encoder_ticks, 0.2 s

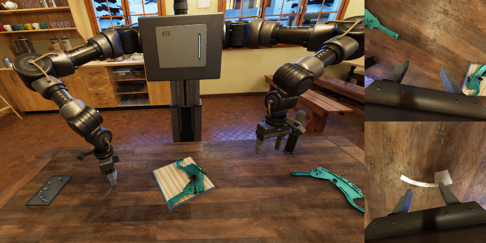R joints 79 40 -124 103 -51 -17 33, 428 -313 37, 0 -1 -100, -89 -45 0, 67. L joints 89 51 -117 123 -67 -16 -4, 392 335 143, 0 0 -100, 29 -96 0, 80. Torso joints 817. Base. Camera 913 33 572, -87 -5 -49, -3 100 -5
2951,2501,633,3224,1464,1854,2428,67,3060,2633,716,3448,1287,1871,1999,80,817,0,0,2048

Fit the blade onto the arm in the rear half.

2951,2501,633,3224,1463,1853,2428,64,3060,2633,716,3448,1287,1872,1998,80,817,0,0,2048
